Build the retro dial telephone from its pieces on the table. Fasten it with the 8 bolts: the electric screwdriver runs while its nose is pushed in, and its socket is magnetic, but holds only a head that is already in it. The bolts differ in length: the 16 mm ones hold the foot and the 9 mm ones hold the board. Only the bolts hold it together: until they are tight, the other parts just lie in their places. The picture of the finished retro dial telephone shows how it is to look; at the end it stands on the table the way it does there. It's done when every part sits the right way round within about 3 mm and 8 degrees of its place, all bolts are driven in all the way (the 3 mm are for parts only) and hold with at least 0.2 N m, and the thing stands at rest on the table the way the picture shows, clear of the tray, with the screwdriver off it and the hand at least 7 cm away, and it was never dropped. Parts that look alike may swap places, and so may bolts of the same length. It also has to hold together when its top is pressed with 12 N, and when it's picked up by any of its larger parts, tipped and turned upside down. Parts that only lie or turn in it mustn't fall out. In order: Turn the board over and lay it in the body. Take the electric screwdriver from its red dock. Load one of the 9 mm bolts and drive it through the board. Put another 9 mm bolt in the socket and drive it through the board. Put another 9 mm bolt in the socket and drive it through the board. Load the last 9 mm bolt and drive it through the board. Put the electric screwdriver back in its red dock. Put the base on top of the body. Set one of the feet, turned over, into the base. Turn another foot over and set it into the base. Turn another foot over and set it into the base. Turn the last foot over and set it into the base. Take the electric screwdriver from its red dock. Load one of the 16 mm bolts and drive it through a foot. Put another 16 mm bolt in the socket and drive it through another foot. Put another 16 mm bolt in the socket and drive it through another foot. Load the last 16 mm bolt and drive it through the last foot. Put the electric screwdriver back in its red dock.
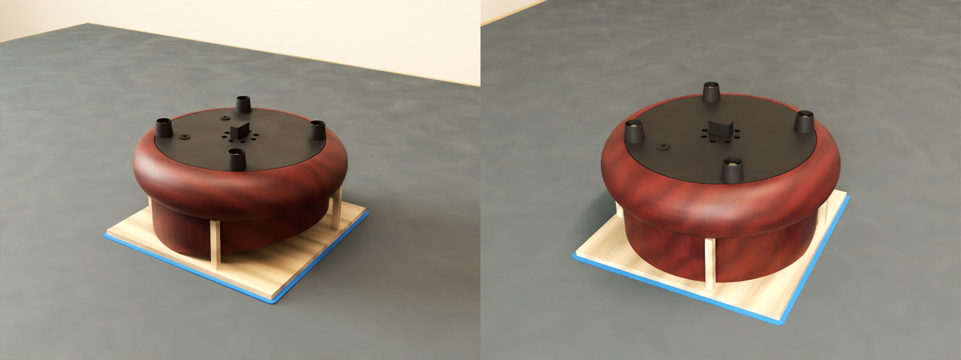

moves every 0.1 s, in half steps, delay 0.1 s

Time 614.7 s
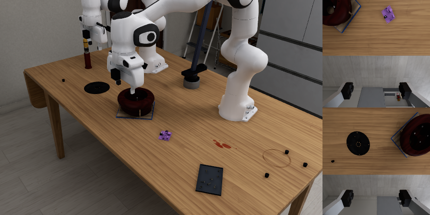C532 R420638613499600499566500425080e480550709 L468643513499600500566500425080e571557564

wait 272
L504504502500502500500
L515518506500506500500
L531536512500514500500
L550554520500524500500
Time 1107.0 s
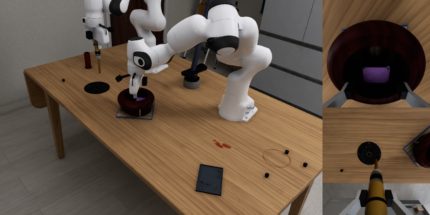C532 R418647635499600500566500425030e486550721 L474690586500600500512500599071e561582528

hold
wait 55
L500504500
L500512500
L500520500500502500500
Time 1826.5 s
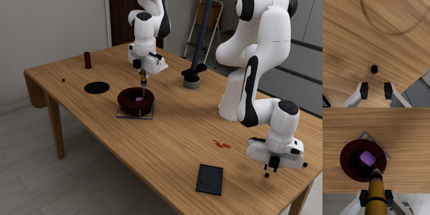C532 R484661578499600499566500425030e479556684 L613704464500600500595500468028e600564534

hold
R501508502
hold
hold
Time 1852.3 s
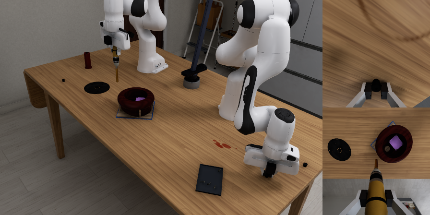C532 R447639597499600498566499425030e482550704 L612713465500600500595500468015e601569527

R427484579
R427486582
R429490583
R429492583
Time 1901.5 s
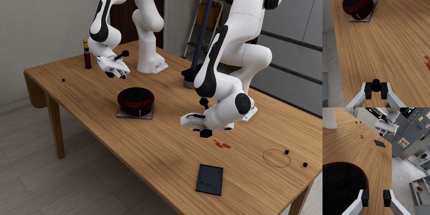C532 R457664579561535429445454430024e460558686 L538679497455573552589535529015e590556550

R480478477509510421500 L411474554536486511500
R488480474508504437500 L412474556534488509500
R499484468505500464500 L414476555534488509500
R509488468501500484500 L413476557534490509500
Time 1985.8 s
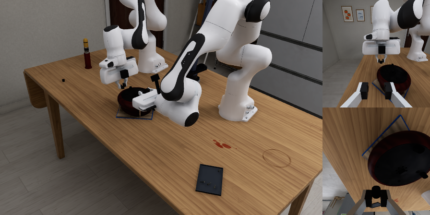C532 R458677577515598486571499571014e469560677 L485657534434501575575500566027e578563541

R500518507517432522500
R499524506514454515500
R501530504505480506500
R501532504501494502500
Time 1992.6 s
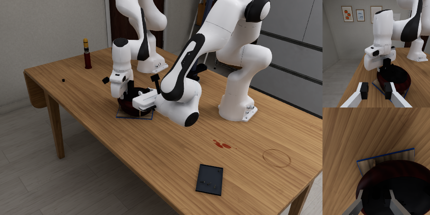C532 R458691578501600502528498596024e465567668 L485657534434501575575500566027e578563541

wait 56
R500498500
R498486501
R495472504500502500500
R481466514500506500500
R464470529500512500500
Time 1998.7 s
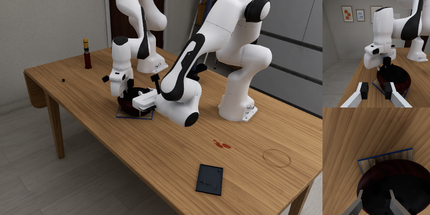C532 R458688578501600502529498596024e466565670 L485657534434501575575500566027e578563541

R444476545500526500500
R430480557500540500504
R422488563501548502500
R419492565501550502500
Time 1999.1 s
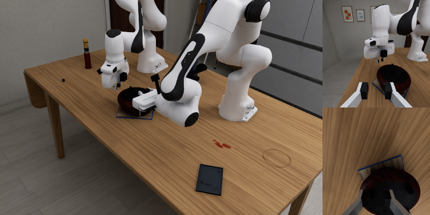C532 R447682587501600501545498589024e466560678 L485657534434501575575500566027e578563541

R419498565501550502500
R416500565500550503500
R418502564501550502500
R419504565500550500500
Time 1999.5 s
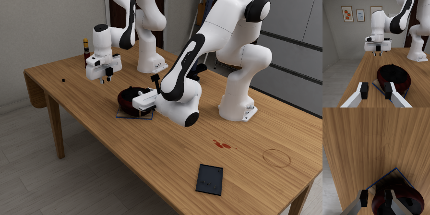C532 R430681601500600501575499566028e466557685 L485657534434501575575500566027e578563541

R419506565500550500500
R421508564501548502500
R420510563500550503500
R419512565500550503500
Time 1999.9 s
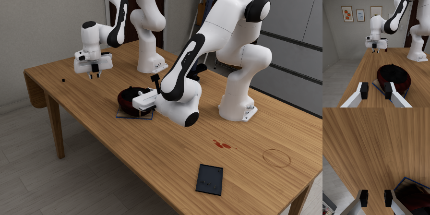C532 R413683615500600501594500535028e463556689 L485657534434501575575500566027e578563541

R420516567500550500500
R421516564500550500500
R420516563501550502500
R420516563501550502500
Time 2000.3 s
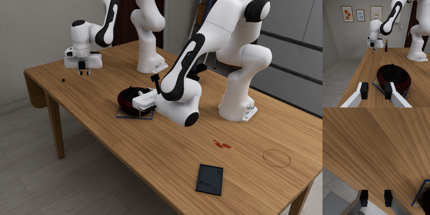C532 R397686629500600500600500498028e458557690 L485657534434501575575500566027e578563541

R422520566500550500500
R424522565498550501500
R422524563500550503500
R423526560500548503500
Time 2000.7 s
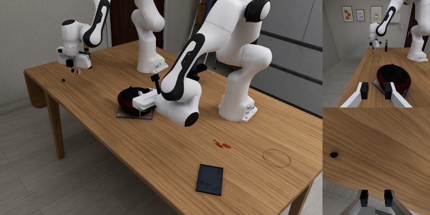C532 R380689643500600500592500462028e451560690 L485657534434501575575500566027e578563541

R424530562500542500500
R427532559500532500500
R434534555501518502500
R443536548
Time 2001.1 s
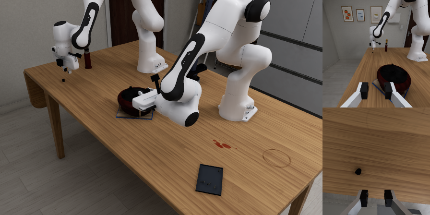C532 R364696656500600500576500435028e442565689 L485657534434501575575500566027e578563541

R464536529
R482530513498500501500
R496518501
hold
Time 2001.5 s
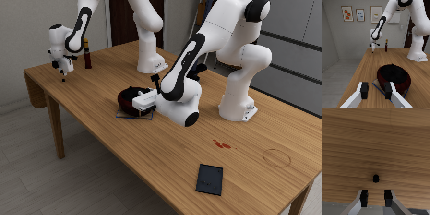C532 R356703662499600500574500433028e435571688 L485657534434501575575500566027e578563541

R502500499
hold
R500500500
hold
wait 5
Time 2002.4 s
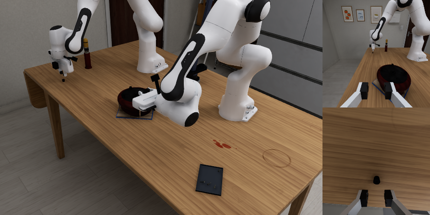C532 R356704663499600500574500433028e434571688 L485657534434501575575500566027e578563541

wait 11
R498512497
R495528494
R496534495
R498528497
R499520498
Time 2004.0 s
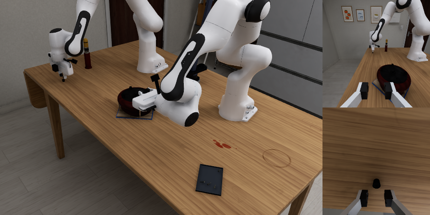C532 R355708662499600500574500433028e431574687 L485657534434501575575500566027e578563541

R502518499
R500512500
R500510500
R500506500
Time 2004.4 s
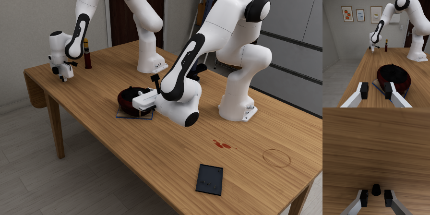C532 R355712662499600500574500433028e430577686 L485657534434501575575500566027e578563541

hold
hold
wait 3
R500500500500500500495
hold
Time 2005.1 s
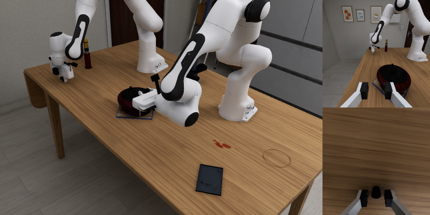C532 R355713662499600500574500433028e429577686 L485657534434501575575500566027e578563541

hold
R500500500500500500495
hold
R500500500500500500495
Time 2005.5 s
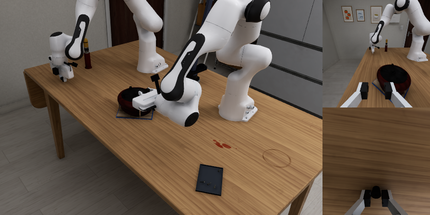C532 R355713662499600500574500433018e429577686 L485657534434501575575500566027e578563541

hold
R500500500500500500495
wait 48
R500492500 L493500508
R502478499 L478500524
R510462490500502500500 L461500544500500500497
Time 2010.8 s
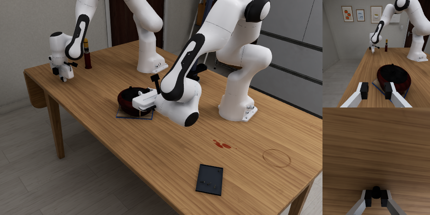C532 R355712662499600500574500433015e429577686 L485657534434501575575500566027e578563541

R526454478498504497500 L448500561500500500507
R542448463492514489500 L440500570
R554444452482530479500 L435498574500500500500
R562444443476540471500 L433498575
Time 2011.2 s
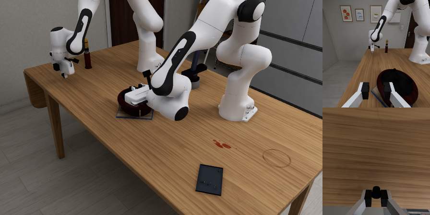C532 R360703657502600497571496430015e435570688 L475657546434501575575500566024e574563544

R570446440475544464500 L433498575
R575448437474544459500 L437498572
R575450434476544455500 L444498565
R577452433478542454500 L454500555
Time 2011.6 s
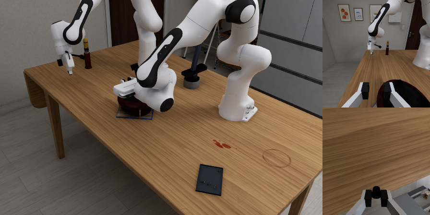C532 R374692645520595476542470415015e442564693 L461657562434500575575500566024e568565546

R577454433481540452500 L468500537
R577454433484538449500 L476500525
R577456433485536446500 L482500516
R577458433486532445500 L483502518
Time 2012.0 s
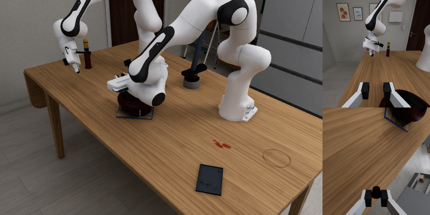C532 R390683631539580455501451413015e447561695 L454657570434501575575500566024e564566548

R577460433490530443500 L484500515e495506494
R577462433491528442500 L488500514
R577462433492526439500
R578462431493522438500
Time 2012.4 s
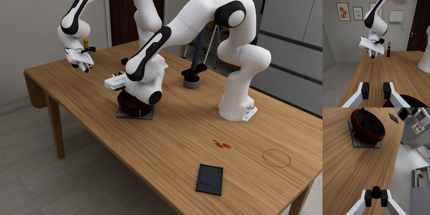C532 R406674617554558439462452421015e449560694 L451657574434501575575500566024e563567547

R578464431493518438500 L500500500
R578464431495516436500
R576464431496512435500
R574464432496508441500
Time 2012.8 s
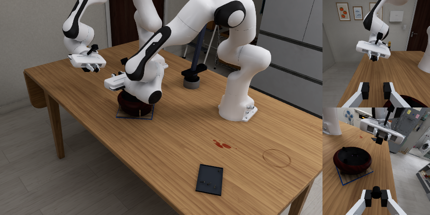C532 R420668604562533429436469430015e448561692 L450657574434501575575500566024e562567547

R574468432496504451500
R569474436498504464500
R564478442499502478500
R551484452
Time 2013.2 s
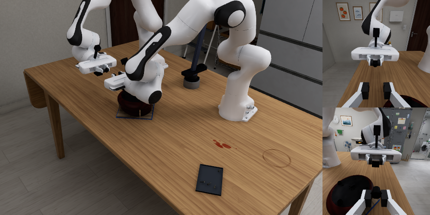C532 R438660588566505425425498434015e446564687 L450657574434501575575500566024e562567547

R536490465
R524496475
R519498478
R514500482
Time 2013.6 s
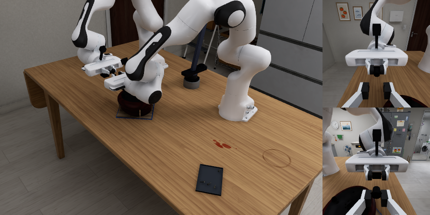C532 R446657580566502425425500434015e449564684 L450657574434501575575500566024e562567547

hold
hold
hold
hold
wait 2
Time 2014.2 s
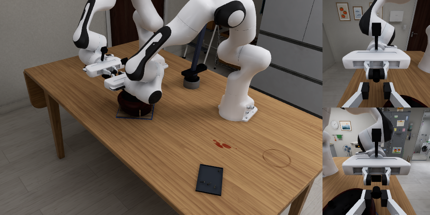C532 R448657578566502425425500434015e449564683 L450657574434501575575500566024e563567547

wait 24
L497500502
L495502506
L492502509
L492502509
L493500508
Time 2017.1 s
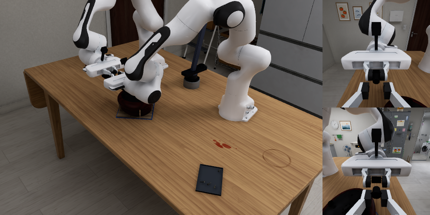C532 R448657578566502425425500434015e449564683 L450657575434501575575500566024e562568547

L494500509
L493500508
L494502509
L496502505
